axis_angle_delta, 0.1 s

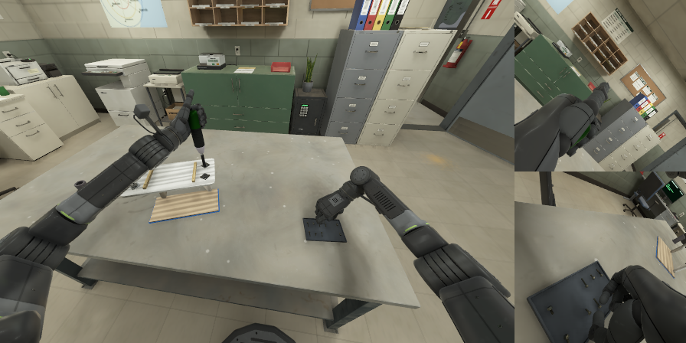R 520 -201 783, 6 4 -100, -48 88 0, 3, tips 18 34 107, 18 60 108, 6 43 74, -10 40 66, -21 40 59. L 625 230 1164, 54 -84 6, -83 -54 -12, 0, tips 65 -95 80, 22 -44 80, 5 -41 79, -11 -38 77, -29 -46 78. Base. Head 7 38. Camera 103 11 1378, 75 10 -65, 13 -99 -1

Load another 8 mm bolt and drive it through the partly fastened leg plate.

right position: 0.0 0.0 0.0; index: 0.0 0.0 0.0; middle: 0.0 0.0 0.0; ring: 0.0 0.0 0.0; little: 0.0 0.0 0.0
left position: 0.2 -0.1 -0.6; rotation: -0.80 0.58 0.14 0.5; gripper: 0.1; thumb: -0.2 -0.1 0.0; index: 0.0 0.0 -0.5; middle: 0.1 -0.2 -0.5; ring: 0.0 -0.1 -0.4; little: 0.0 0.0 -0.1
base: 0.0 0.0 0.0
